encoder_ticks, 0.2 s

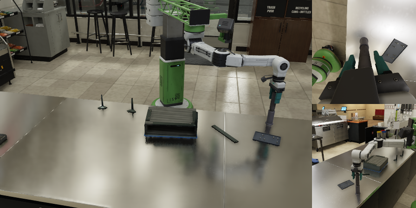R joints 4 92 -93 82 92 -87 -4, 875 310 173, 0 0 -100, 99 -16 0, 56. Torso joints 362. Base. Camera 2193 -878 965, -85 27 -45, 31 95 -1
2096,3095,985,2979,3098,1061,2008,56,362,0,0,2048

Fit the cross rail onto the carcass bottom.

2097,3120,1014,2977,3119,1028,2005,56,362,0,0,2048
